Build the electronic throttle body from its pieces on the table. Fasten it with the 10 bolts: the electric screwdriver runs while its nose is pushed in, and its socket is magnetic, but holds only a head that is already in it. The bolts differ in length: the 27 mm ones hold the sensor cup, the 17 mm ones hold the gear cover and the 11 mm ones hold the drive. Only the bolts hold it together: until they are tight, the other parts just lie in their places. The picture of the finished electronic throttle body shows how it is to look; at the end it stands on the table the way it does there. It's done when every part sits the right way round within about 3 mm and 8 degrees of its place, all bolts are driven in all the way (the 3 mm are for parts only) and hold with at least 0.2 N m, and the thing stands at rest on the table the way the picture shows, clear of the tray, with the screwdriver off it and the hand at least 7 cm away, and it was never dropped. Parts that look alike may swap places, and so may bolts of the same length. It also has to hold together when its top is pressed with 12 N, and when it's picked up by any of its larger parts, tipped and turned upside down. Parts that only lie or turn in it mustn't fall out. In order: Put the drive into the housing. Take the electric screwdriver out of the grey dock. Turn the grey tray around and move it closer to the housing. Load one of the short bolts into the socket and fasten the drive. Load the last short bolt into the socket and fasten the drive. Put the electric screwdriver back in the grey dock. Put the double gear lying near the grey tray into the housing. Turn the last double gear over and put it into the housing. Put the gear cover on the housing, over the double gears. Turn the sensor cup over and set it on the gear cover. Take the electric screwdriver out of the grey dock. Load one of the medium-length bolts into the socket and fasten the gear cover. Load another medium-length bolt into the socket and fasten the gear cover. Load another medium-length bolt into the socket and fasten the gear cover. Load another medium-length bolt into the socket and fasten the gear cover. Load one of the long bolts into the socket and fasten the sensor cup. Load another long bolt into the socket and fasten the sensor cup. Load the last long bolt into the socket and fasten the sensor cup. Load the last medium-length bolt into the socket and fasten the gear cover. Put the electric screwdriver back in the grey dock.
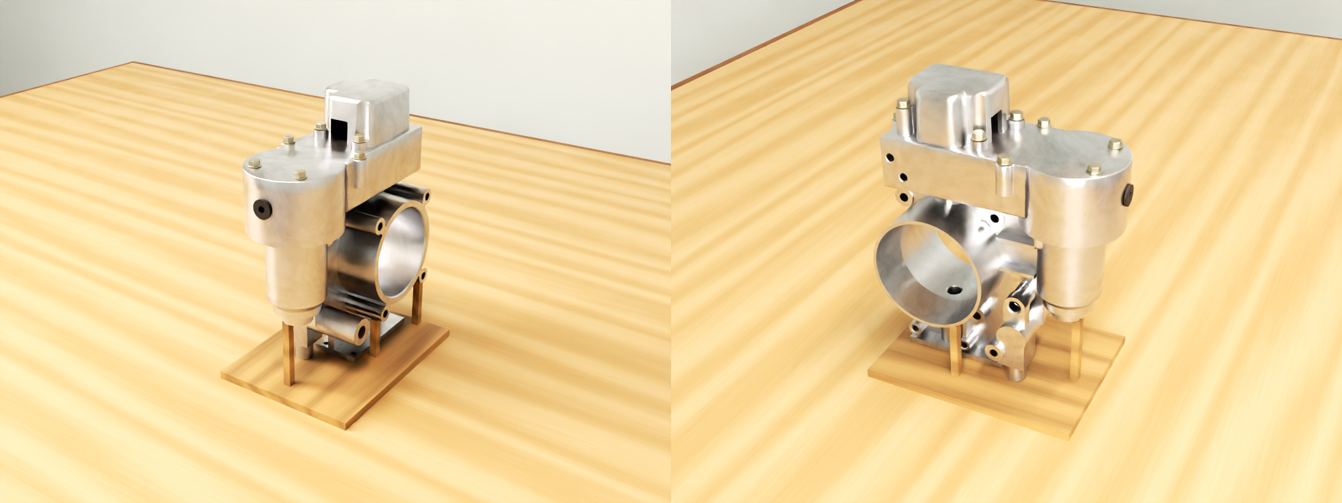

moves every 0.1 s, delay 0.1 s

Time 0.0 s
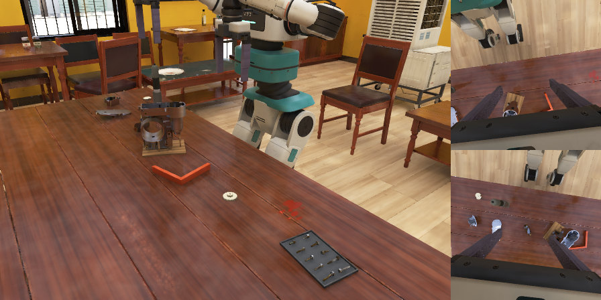C526 R427554591500600500557500418128e441499663 L504574538500600501557501418128e568527504

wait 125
R500501500 L500501500
Re498496501 Le501496500
Re497492502
Re496490502 Le503491499
Re496490502 Le503491499
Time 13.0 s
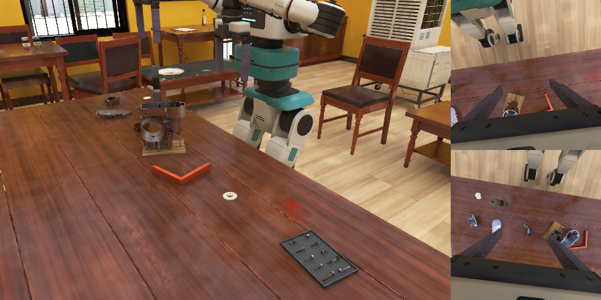C526 R427554591500600500557500418128e440497664 L504574538500600501557501418128e568525503

Re496490502 Le502490499
R500500500 L500500500
Re498493501 L500499500e501493500
R500499500
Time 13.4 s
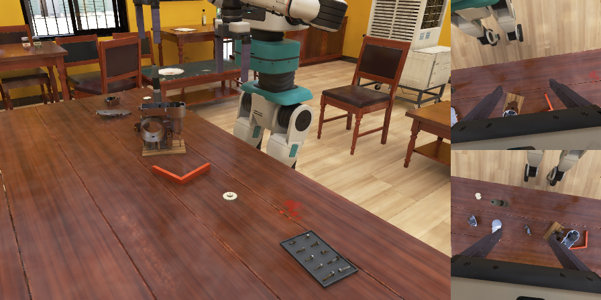C526 R427554591500600500557500418128e438493664 L504574538500600501557501418128e569522503

hold
hold
hold
hold
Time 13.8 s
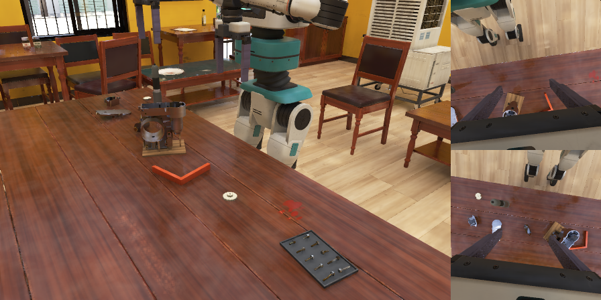C526 R427554591500600500557500418128e438492665 L504574538500600501557501418128e570520503

hold
R500500500
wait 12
R500500500500500500497
R500502500500503500500
R499506500500507500491
R498513498500513500500
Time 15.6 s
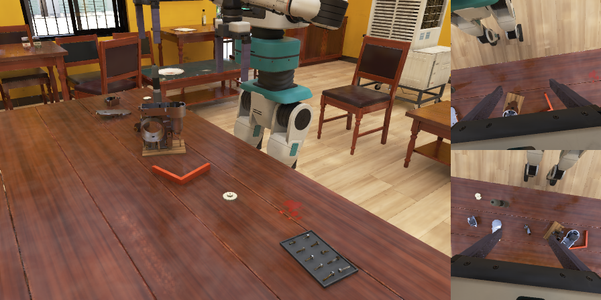C526 R427554591500600500556500417125e438492665 L504574538500600501557501418128e570520503

R498519497500521500491
R497525496500527500500
R497528494500531500490
R496529494500533500500
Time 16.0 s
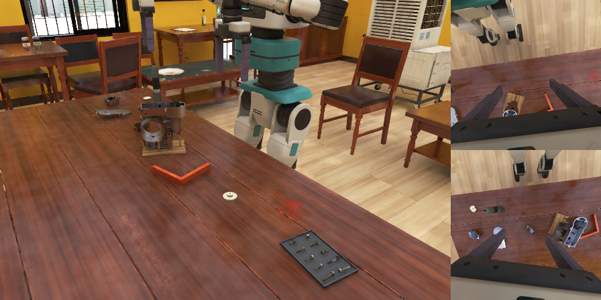C526 R426562590500600500528501404110e437494664 L504574538500600501557501418128e570520503

R495528495500533500492e499506494
R494528495499532500500
R495530494499532500491
R495530494500533500500
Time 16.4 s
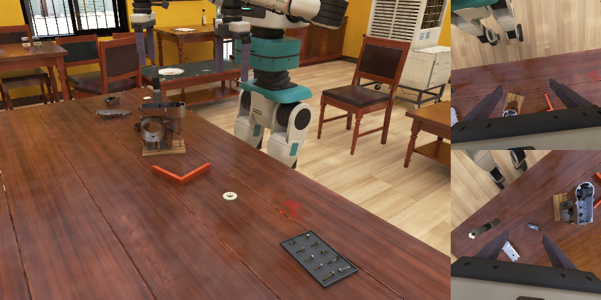C526 R424575587500600500478500402092e437498660 L504574538500600501557501418128e570520503

R495529495500533500491
R495528496500532501500
R495529495500532501493
R495529493499533500500e502510488
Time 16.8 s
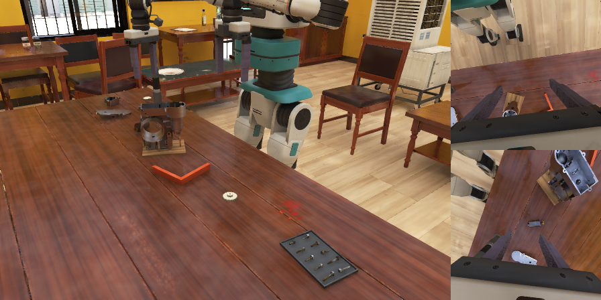C526 R422588585500600501434501425074e436504656 L504574538500600501557501418128e570520503

R495530494499533500494
R495530495500532500500
R495530495500532500500
R495529494500533501500
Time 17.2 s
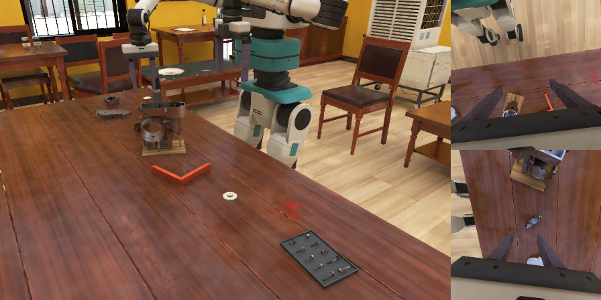C526 R420602582501600501406501467061e437509651 L504574538500600501557501418128e570520503

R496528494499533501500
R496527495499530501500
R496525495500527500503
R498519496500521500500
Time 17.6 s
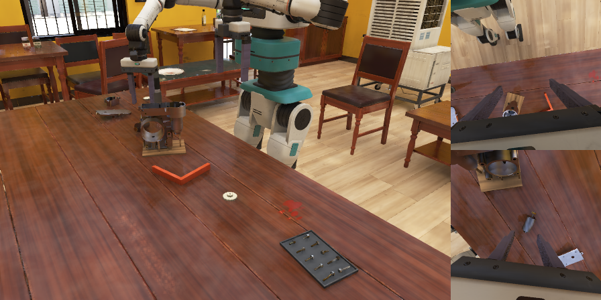C526 R418614580500600500401500515061e438517646 L504574538500600501557501418128e570520503

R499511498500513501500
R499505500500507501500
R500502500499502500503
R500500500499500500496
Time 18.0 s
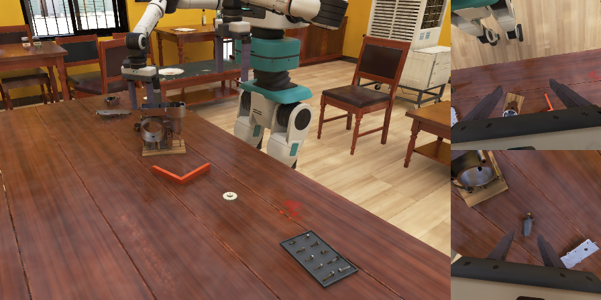C526 R417620579500600501407500538064e439521643 L504574538500600501557501418128e570520503

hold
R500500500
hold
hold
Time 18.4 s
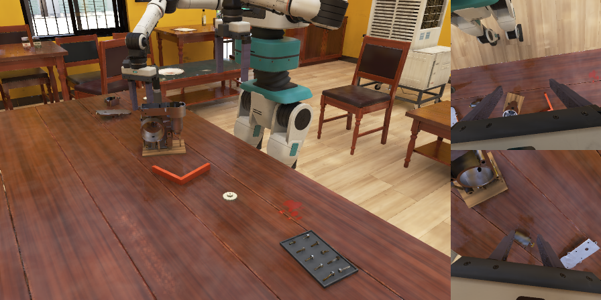C526 R417620579500600500407500538060e439521643 L504574538500600501557501418128e570520503

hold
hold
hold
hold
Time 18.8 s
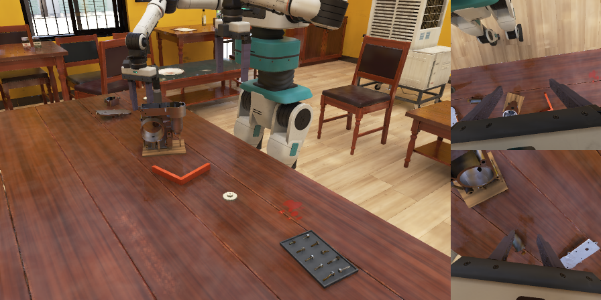C526 R417620579500600500407500538060e439521643 L504574538500600501557501418128e570520503

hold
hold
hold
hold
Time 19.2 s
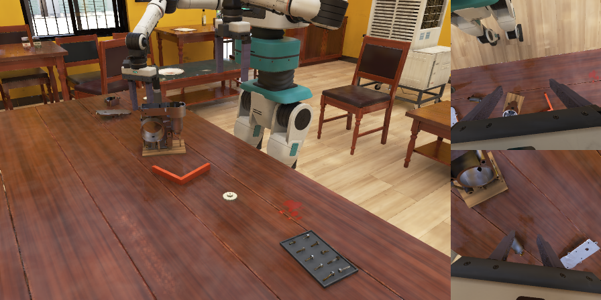C526 R417620579500600500407500538060e439521643 L504574538500600501557501418128e570520503

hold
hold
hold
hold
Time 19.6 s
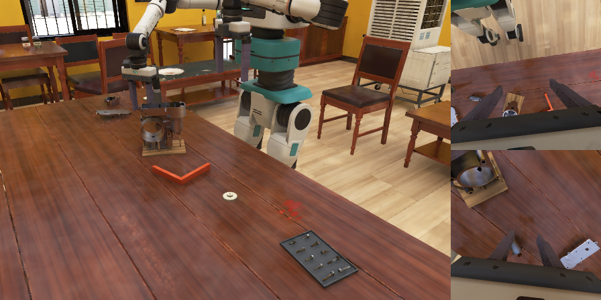C526 R417620579500600500407500538060e439521643 L504574538500600501557501418128e570520503

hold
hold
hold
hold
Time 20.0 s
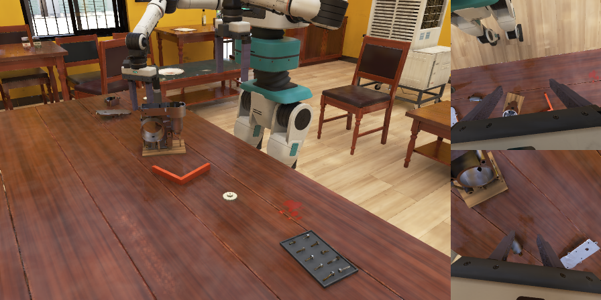C526 R417620579500600500407500538060e439521643 L504574538500600501557501418128e570520503

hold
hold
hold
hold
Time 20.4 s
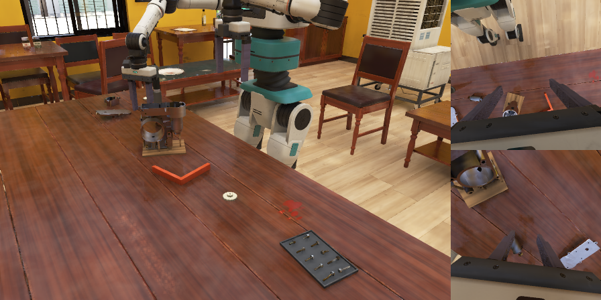C526 R417620579500600500407500538060e439521643 L504574538500600501557501418128e570520503

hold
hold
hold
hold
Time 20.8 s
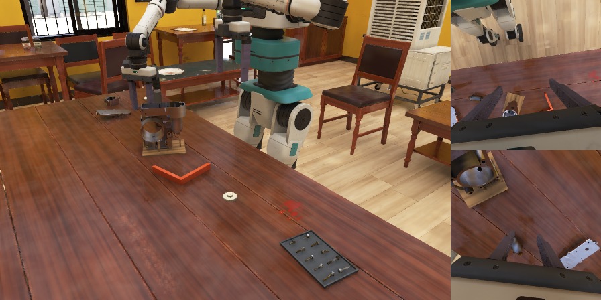C526 R417620579500600500407500538060e439521643 L504574538500600501557501418128e570520503

hold
hold
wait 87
R502500502500497500500
R505500505500493500500
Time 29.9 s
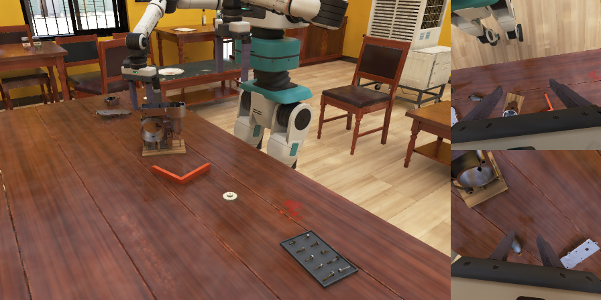C526 R417620579500600500407500537060e439521643 L504574538500600501557501418128e570520503

R510500509500487500500
R513501512500481500500
R515500515500476500500e495489512
R518499516501474500500
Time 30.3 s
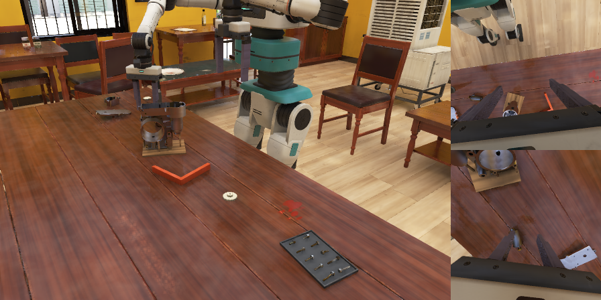C526 R422621583500600500401500514060e437518647 L504574538500600501557501418128e570520503

R517499514501476500500
R513499513500480499500
R509500509500486499500
R506500505500492500500e497503506
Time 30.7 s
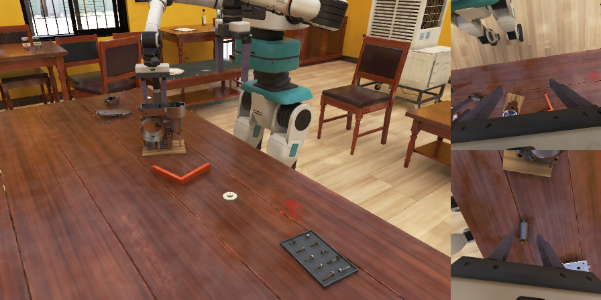C526 R429620589500600500402500480060e435514653 L504574538500600501557501418128e569521503

R503501502501496500500
hold
R500500500
hold
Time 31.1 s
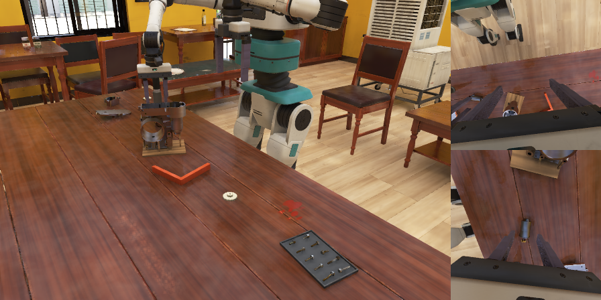C526 R430620590500600501403500475060e435515655 L504574538500600501557501418128e569521503

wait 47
R501503499
R502509497501500500500
R502517496502499500500
R501524495502499501500
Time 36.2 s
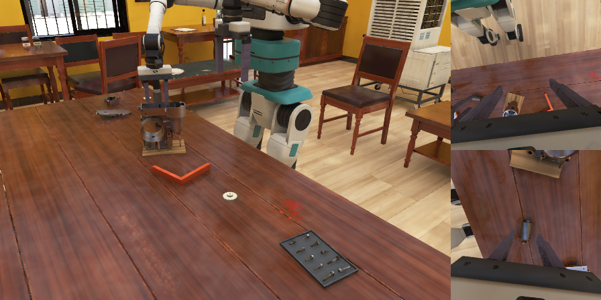C526 R431623589500600502403500475060e435516653 L504574538500600501557501418128e569521503

R500525496502499501500
R499519498e502519495
R499514500 Le500500500
R501513501e500512501
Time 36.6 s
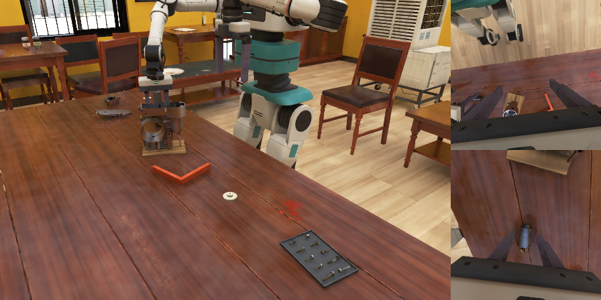C526 R431633588499600504404501474060e437524648 L504575538500600501557501418128e569522503

R501510499
R501510501
R500505500
R500502500
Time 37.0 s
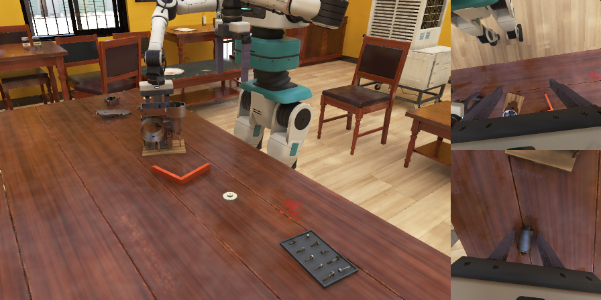C526 R431637588499600504404500474060e437528648 L504574538500600501557501418128e570520503

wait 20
R500500500500500500460
R500500500500500500460
R500500500500500500460
hold
hold
hold
hold
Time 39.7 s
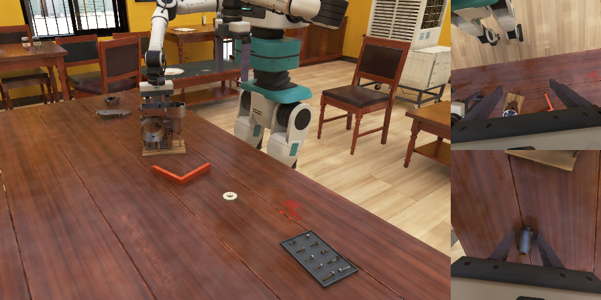C526 R431637588499600504404500474060e437529648 L504574538500600501557501418128e570520503

hold
R500500500500500500460
R500500500500500500490
R500500500500500500490
R500500500500500500490
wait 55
L499500501500497500500
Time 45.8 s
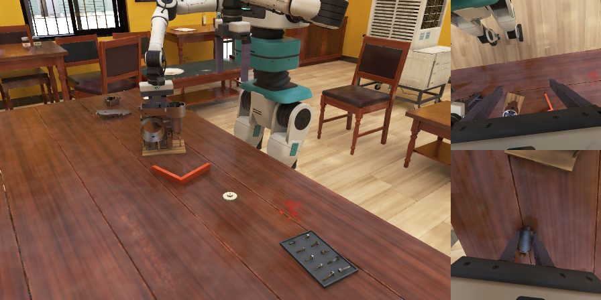C526 R431637588499600504404500474034e437529648 L504574538500600501557501418128e570520503

L498499502500493500493
L495498504500487500500
L493497506500479500486
R500499500 L491498508500472500500
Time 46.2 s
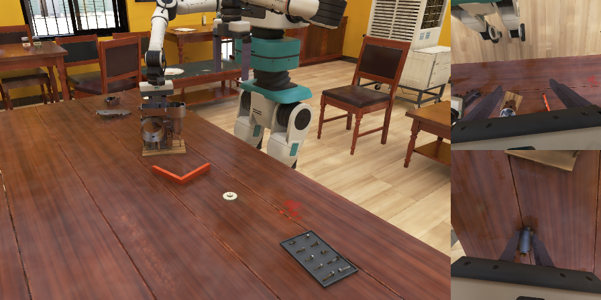C526 R431637588499600504404500474034e437529648 L503574539500600501566501425121e568520503

R500498501 L490499509500469500493
R501493500500501500500 L489498509500468500500
R501486499499503500500 L489497509500467500494
R503480498497507499500 L489497510500467501500e487493503
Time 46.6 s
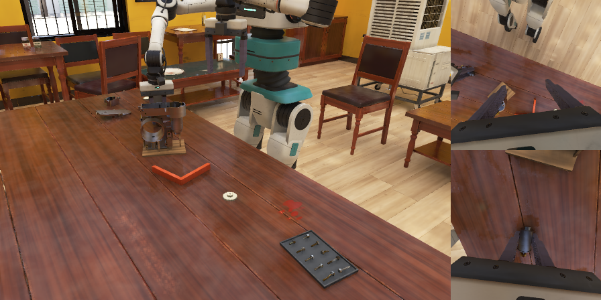C526 R431637588499600504403500474034e437528649 L499573543501600501593500462107e562519504

R505475498494513497500 L489497510500468501493
R507474496490520496500 L489497510500468500500
R509475494488526494500 L490498510500467500493
R511476494488529492500 L491498510500467500500
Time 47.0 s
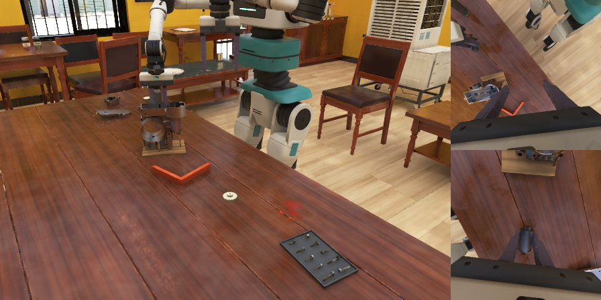C526 R433627587502600494400502494034e434521656 L494572547500600501599500511094e555516506

R511476494488529491500 L491497510500467500494
R511476494488528489500 L491497510500467501500
R511476495488528487500e496492529 L490497509500467501493
R512475495489528486500 L489497509500468500500
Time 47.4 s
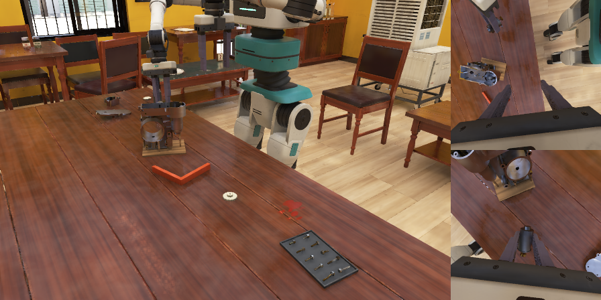C526 R438617584508596472408518535034e431517669 L490571552500600500581500559081e550515508

R513476496489527485500 L489497510500468500493
R513476496489526483500 L490497510500467501500
R512474496490525481500 L490497510500467501493e490492506
R512474495491524479500e502500524 L490498510500467500500
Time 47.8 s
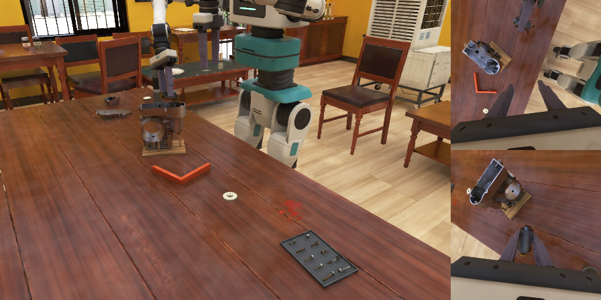C526 R443606582513586451437545563034e430515682 L485569556500600500542500591067e544512510

R511475494491523479500 L490498510500467500494
R511475493491522478500 L490497509500468500500
R511474494491521476500 L490497509500468501493
R510474496492519475500 L489498509500467501500
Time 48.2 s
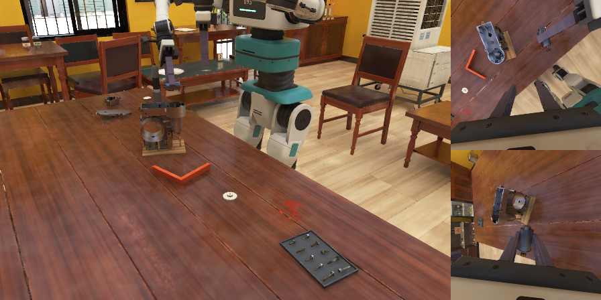C526 R448595579518572433480569570034e432515693 L481568561501600500493500600054e539510514

R510475497492518474500 L488497509500467500495
R510475497492517473500 L489496509500467500500e489490508
R511475497492516472500 L490496509500467500500
R512476496493514472500 L490498509500468500500
